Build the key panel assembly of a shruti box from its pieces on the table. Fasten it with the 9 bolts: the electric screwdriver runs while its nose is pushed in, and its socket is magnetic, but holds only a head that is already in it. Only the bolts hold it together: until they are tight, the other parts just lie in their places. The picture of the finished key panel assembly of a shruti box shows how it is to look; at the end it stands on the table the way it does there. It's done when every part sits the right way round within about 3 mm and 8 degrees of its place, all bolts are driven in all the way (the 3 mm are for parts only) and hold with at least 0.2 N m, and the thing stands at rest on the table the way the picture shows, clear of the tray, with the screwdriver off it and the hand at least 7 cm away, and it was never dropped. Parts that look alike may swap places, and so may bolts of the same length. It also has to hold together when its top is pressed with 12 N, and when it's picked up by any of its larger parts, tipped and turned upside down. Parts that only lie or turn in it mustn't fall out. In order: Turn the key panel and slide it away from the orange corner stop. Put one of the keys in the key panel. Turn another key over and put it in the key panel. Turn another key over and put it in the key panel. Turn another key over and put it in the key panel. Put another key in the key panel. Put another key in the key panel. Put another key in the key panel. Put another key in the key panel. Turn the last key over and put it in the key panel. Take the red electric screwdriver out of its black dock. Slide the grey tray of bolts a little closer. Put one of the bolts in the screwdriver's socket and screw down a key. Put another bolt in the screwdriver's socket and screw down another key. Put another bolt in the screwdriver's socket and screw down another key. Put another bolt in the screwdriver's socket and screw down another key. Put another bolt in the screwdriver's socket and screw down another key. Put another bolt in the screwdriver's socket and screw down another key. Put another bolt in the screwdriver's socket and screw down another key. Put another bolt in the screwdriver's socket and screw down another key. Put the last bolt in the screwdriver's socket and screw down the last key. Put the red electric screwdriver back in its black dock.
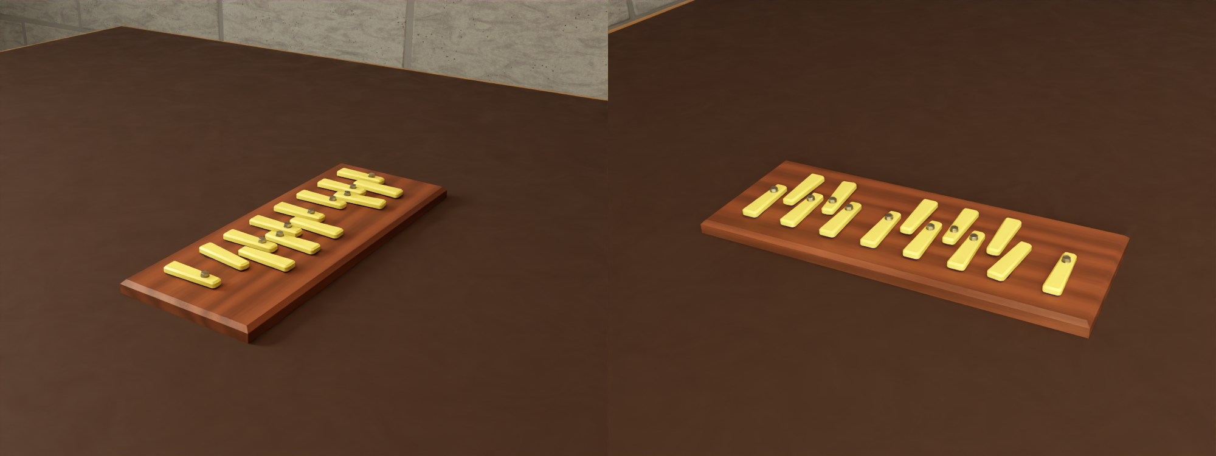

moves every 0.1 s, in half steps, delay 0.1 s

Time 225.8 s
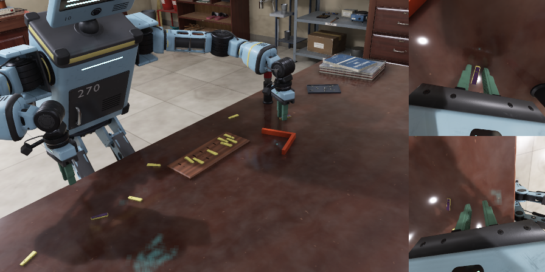C528 R386658486500600500431500572026e309596485 L566680609500600499468500595018e509610658

hold
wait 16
R502500499 L500498500
R507498502501504498500 L500492500
R516494506505506495500 L500484500
R530488512511510489500 L498470499
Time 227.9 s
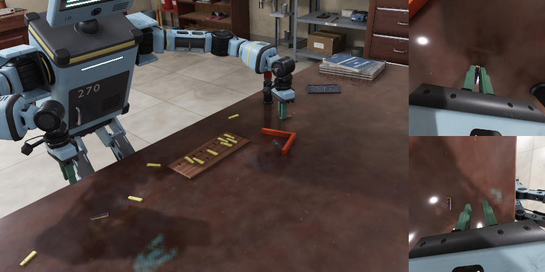C528 R387658486501600501432500574026e309596485 L566679609500600499468500595011e509610658

R544484517516516483500 L492458494
R555480518518520476500 L479452485499498504500
R563478518520522474500 L463452473498494509500
R566476519517522472500 L446458457496492514500
R568476520517522470500e508500498 L434466444494492516500e502484493
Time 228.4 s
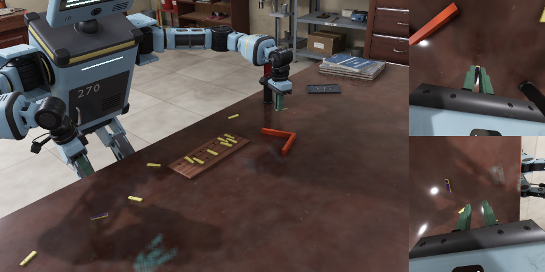C528 R399653490519597513444499583026e312597484 L562669605497600499466500594011e509606660

R570472520516522468500 L426468438493490519500
R570472520516522468500 L421466435493490519500
R568472520514522469500 L423468432492490517500
R567470518514522467500 L425470432492490517500
R564470515513518465500 L423468432491490519500
